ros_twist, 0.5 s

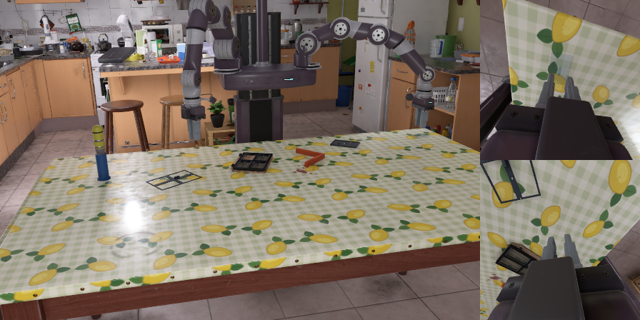R 390 -379 112, 0 1 -100, -85 -52 -1, 20. L 294 650 59, -1 -1 -100, 100 7 -1, 24. Base. Camera 2105 -514 602, -93 17 -33, 19 98 -3

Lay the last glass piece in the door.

right_twist: {linear: {x: 0.000, y: 0.000, z: 0.000}, angular: {x: 0.00, y: 0.00, z: 0.00}}
right_gripper: {position: 0.020}
left_twist: {linear: {x: -0.003, y: 0.005, z: -0.008}, angular: {x: 0.00, y: -0.01, z: 0.01}}
left_gripper: {position: 0.024}
cmd_vel: {linear: {x: 0.000, y: 0.000}, angular: {z: 0.000}}
